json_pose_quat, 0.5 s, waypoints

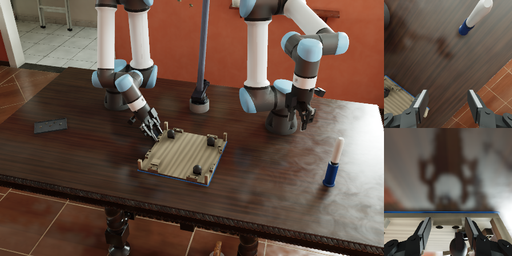R 324 -123 35, 3 50 -87, -100 6 0, 55. L 469 469 296, -1 0 -100, 77 64 -1, 63. Camera 1724 401 1075, -80 -20 -56, -25 97 1
{"right": {"position": [0.324, -0.123, 0.035], "rotation": [0.189, -0.662, 0.704, 0.175], "gripper": 0.055}, "left": {"position": [0.469, 0.469, 0.296], "rotation": [0.004, -0.424, -0.906, 0.001], "gripper": 0.063}}

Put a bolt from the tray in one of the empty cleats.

{"right": {"position": [0.325, -0.136, 0.070], "rotation": [0.174, -0.647, 0.727, 0.149], "gripper": 0.026}}
